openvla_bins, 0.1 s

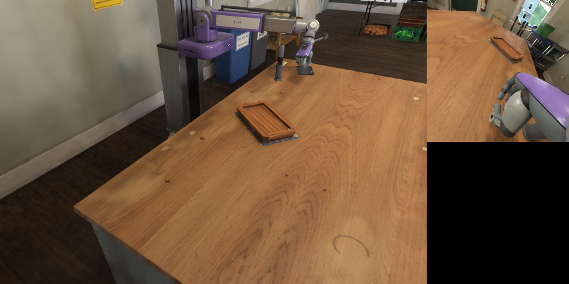R 536 -423 1612, 20 86 47, -68 47 -57, 0, tips 18 36 104, 19 60 104, 6 36 87, -9 31 78, -18 32 70. Base. Camera 698, -2 -82 -58

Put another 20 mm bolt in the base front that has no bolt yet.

135 120 142 129 122 125 0 128 128 128 128 128 128 128 128 128 128 128 128 128 128 128 128 128 128
